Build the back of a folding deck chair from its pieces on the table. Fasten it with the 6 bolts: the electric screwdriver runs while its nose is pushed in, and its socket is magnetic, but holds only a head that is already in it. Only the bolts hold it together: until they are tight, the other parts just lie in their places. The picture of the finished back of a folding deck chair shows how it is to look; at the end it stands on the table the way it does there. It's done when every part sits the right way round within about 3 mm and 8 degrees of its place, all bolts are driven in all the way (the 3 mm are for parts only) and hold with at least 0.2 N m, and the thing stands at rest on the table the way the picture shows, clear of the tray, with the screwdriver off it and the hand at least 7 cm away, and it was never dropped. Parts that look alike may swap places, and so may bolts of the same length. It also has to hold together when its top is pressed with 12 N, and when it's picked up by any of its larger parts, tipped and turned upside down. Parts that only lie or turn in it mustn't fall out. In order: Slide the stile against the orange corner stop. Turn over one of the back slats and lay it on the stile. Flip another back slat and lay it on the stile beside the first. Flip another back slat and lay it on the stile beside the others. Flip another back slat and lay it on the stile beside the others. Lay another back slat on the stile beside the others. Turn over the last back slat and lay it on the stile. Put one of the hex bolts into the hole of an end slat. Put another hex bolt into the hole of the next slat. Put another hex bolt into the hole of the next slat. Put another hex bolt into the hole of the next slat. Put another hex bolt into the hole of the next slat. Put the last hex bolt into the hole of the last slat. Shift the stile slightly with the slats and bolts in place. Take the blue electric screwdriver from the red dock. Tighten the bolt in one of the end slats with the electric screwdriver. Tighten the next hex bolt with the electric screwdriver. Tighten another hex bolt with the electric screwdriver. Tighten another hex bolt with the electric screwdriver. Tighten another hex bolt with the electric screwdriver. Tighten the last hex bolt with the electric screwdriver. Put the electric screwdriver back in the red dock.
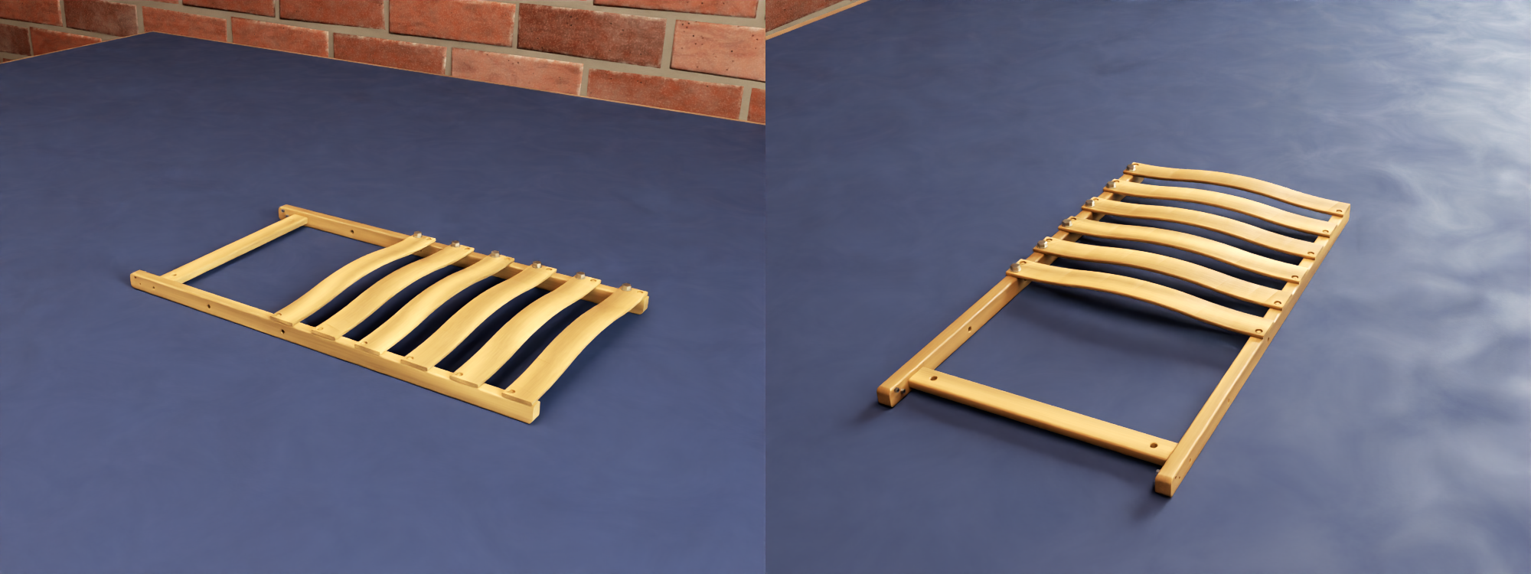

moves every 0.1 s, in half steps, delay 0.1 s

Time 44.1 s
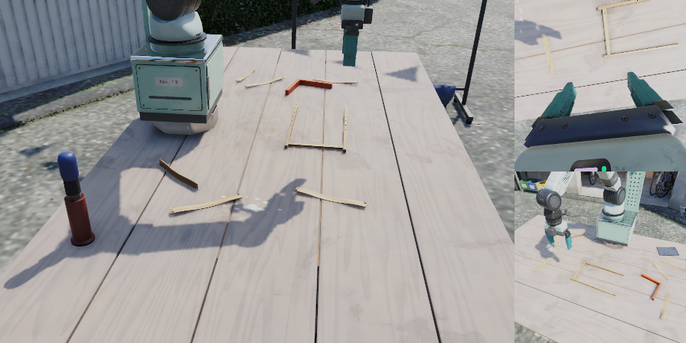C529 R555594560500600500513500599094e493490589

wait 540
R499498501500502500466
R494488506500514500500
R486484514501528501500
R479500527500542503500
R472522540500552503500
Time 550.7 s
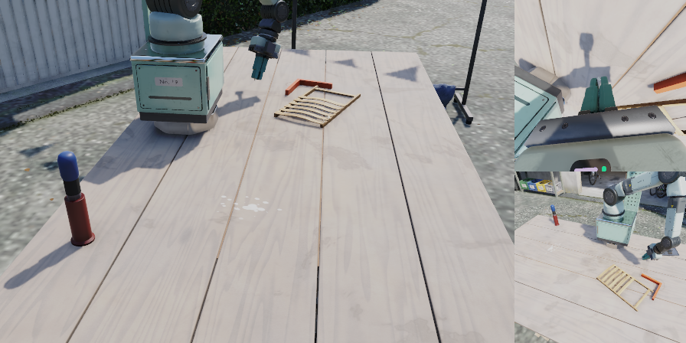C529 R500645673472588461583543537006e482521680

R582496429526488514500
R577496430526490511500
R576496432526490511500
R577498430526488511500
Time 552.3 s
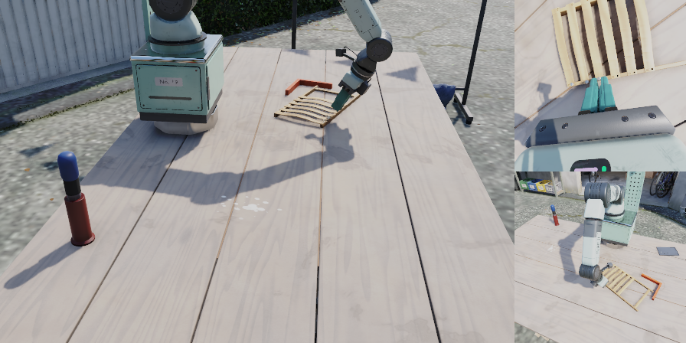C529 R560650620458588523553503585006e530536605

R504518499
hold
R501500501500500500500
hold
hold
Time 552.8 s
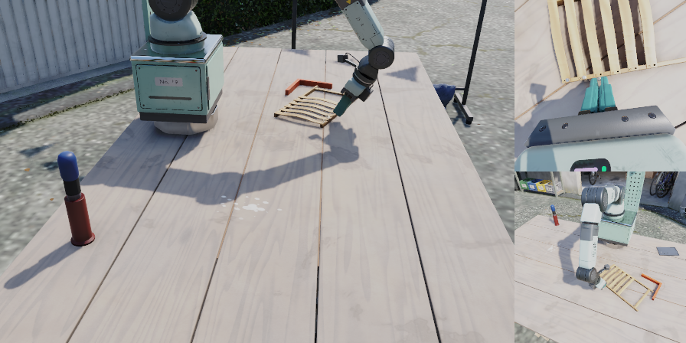C529 R561653619458587525552500585006e532540602

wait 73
R499500501
R494502506
R492502509
R493502507
R499504504
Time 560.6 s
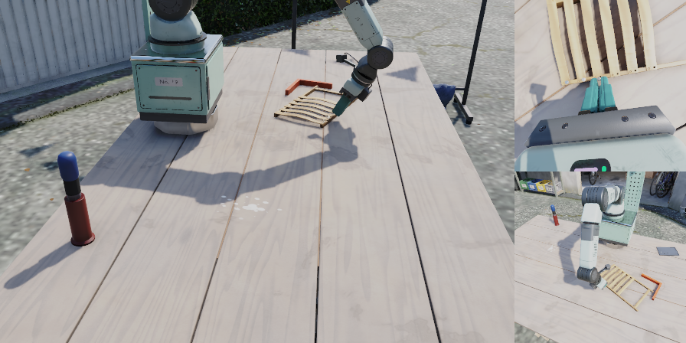C529 R559654620458587525552500585006e531540602

R500508503
hold
R500506500
R501506501
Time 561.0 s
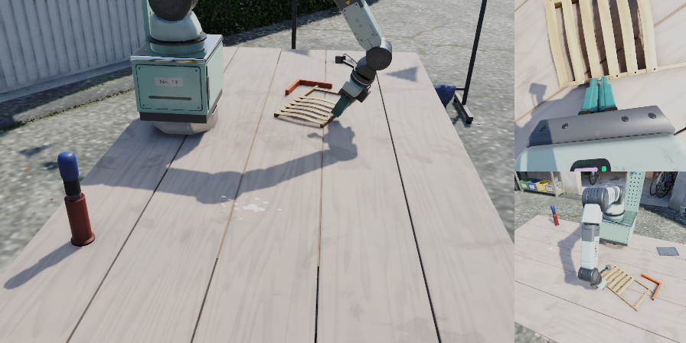C529 R559655621458587525552500585006e532541602

R500506500
hold
R499502499
R500504500
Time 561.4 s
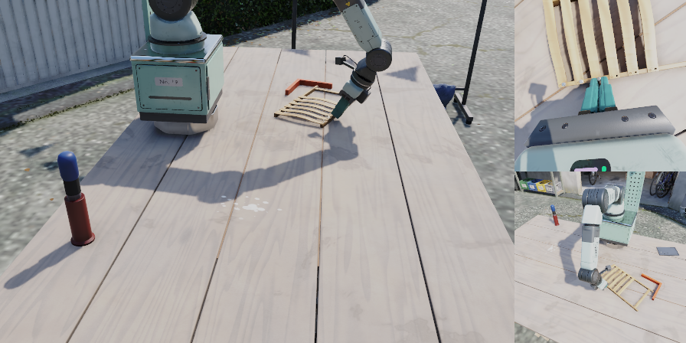C529 R559656621458587525552500585006e532542602

R500504500
R500500500
hold
hold
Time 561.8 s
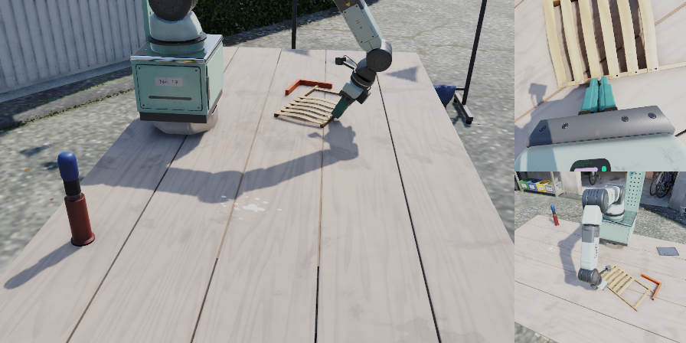C529 R559656621458587525552500585006e532542602

hold
hold
hold
hold
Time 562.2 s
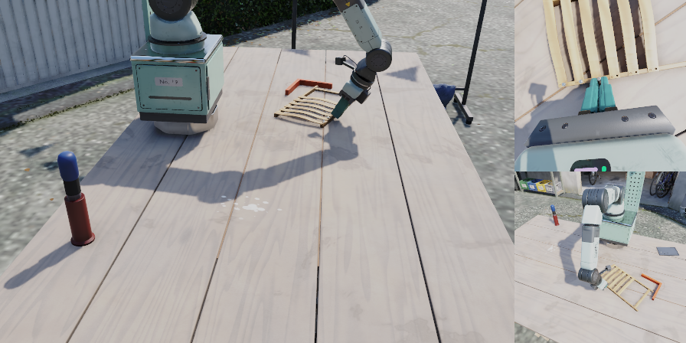C529 R559656621458587525552500585006e532542602

hold
hold
hold
hold
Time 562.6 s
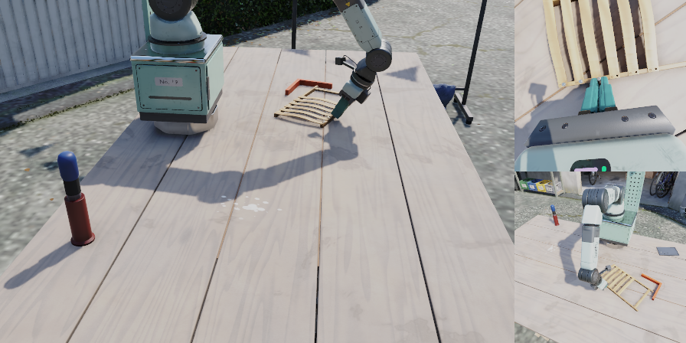C529 R559656621458587525552500585006e532542602

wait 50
R501502499
hold
hold
R501502501
R500502500
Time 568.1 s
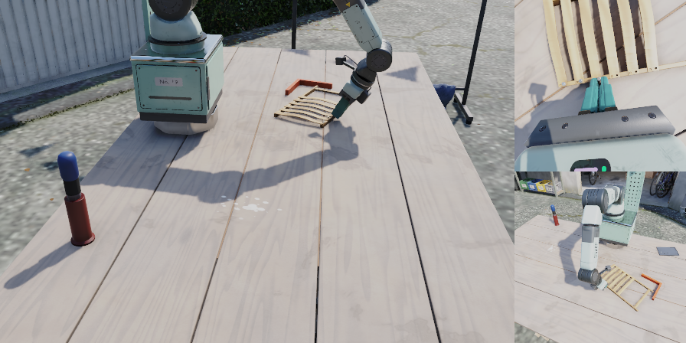C529 R560656621458587525552500585006e532542602

R497502500500500500500
R496502499
R497502497
R499500499
R499502501
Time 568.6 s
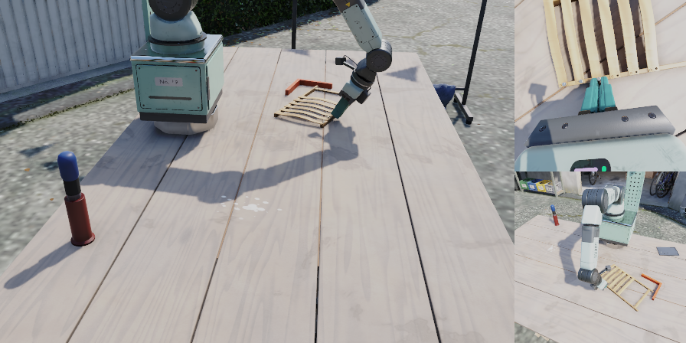C529 R559656621458587526552500585006e532542602

R501502504
hold
hold
R497500500
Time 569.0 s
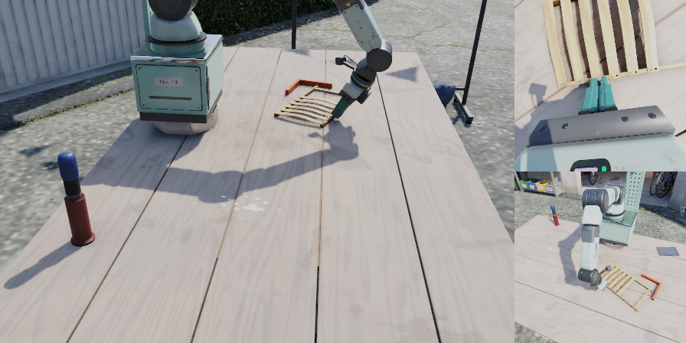C529 R559656621458587525552500585006e532542602

R496500499
R497502497
hold
R501502501
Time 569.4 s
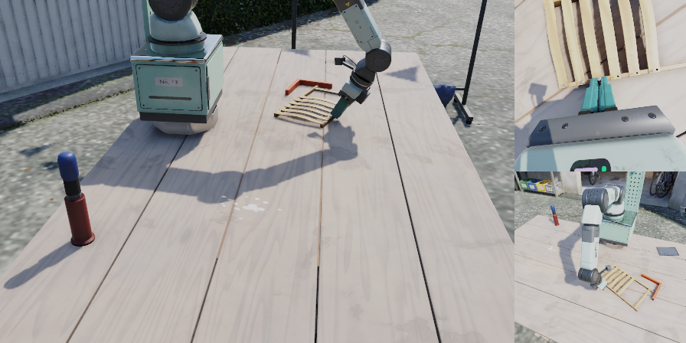C529 R559656621458587525552500585006e532541602

hold
hold
hold
hold
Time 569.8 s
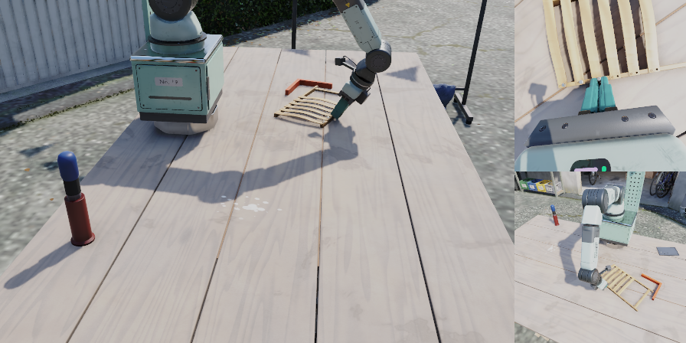C529 R559656621458587525552500585006e532542602

hold
hold
hold
hold
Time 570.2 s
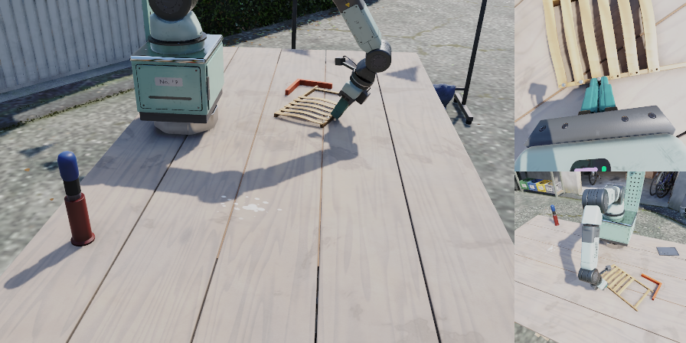C529 R559656621458587525552500585006e532542602

hold
hold
hold
hold
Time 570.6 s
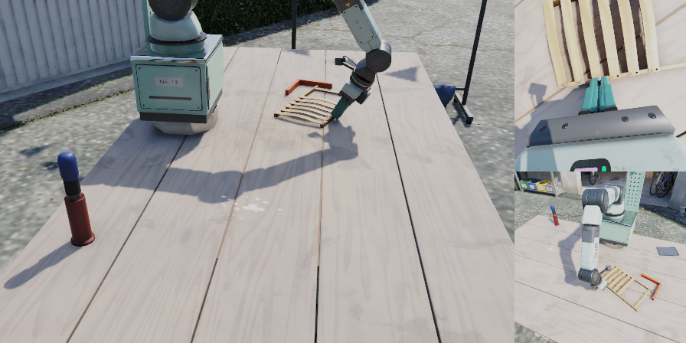C529 R559656621458587525552500585006e532542602

hold
hold
hold
hold
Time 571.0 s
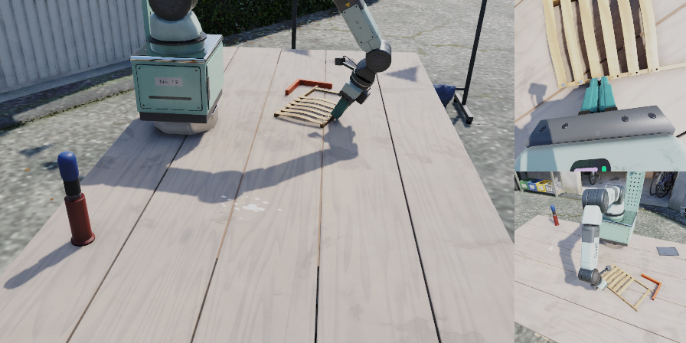C529 R559656621458587525552500585006e532542602

hold
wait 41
R499502501
hold
R500502500
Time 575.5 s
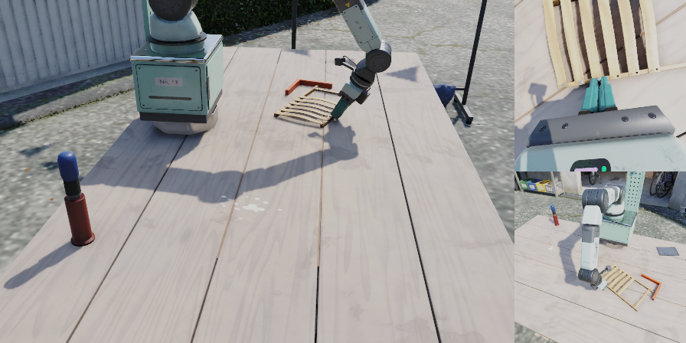C529 R559656621458587525552500585006e532542602

hold
hold
hold
hold
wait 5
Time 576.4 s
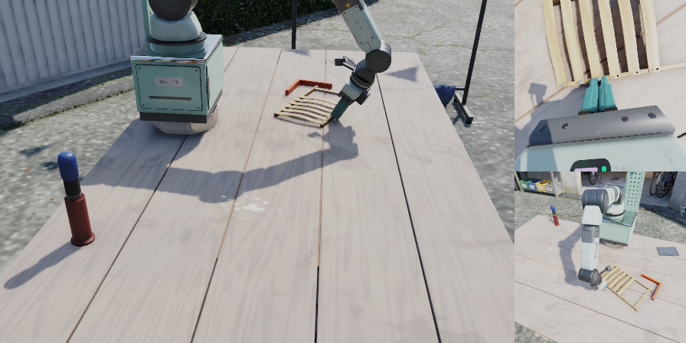C529 R559657621458587525552500585006e532542602

hold
hold
hold
hold
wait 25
